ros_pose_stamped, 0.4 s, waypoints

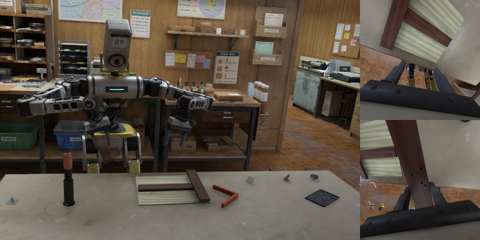R 384 -109 951, 0 25 -97, -1 -97 -25, 48. L 417 227 949, 1 -25 -97, 8 -96 25, 72. Base. Camera 1876 -308 1515, -90 34 -28, 34 94 6
right_pose: {position: {x: 0.3844, y: -0.1093, z: 0.9508}, orientation: {x: -0.992, y: 0.003, z: -0.001, w: 0.125}}
right_gripper: {position: 0.0476}
left_pose: {position: {x: 0.4173, y: 0.2269, z: 0.9495}, orientation: {x: 0.991, y: 0.041, z: 0.000, w: 0.126}}
left_gripper: {position: 0.0725}
base: {forward: 0.0000, left: 0.0000, turn_left: 0.000}

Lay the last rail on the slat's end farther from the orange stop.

right_pose: {position: {x: 0.3801, y: -0.0708, z: 0.9646}, orientation: {x: -0.933, y: 0.002, z: -0.001, w: 0.360}}
right_gripper: {position: 0.0374}
left_pose: {position: {x: 0.4112, y: 0.1614, z: 0.9631}, orientation: {x: 0.933, y: 0.027, z: 0.001, w: 0.360}}
